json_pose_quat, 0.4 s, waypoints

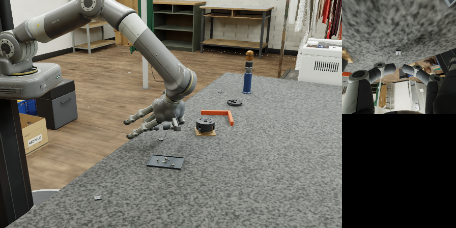R 624 -78 809, -30 49 -82, -89 -44 6, 14, tips 0 -20 158, 30 124 157, 0 17 160, -30 124 157. Base. Camera 798 -1292 1339, -10 93 -36, 99 11 0
{"arm": {"position": [0.624, -0.078, 0.809], "rotation": [0.131, -0.805, 0.512, 0.270], "gripper": 0.014, "thumb": [0.000, -0.020, 0.158], "index": [0.030, 0.124, 0.157], "middle": [0.000, 0.017, 0.160], "ring": [-0.030, 0.124, 0.157]}, "base": [0.000, 0.000, 0.000]}

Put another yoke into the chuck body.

{"arm": {"position": [0.624, -0.080, 0.766], "rotation": [0.127, -0.808, 0.506, 0.274]}}
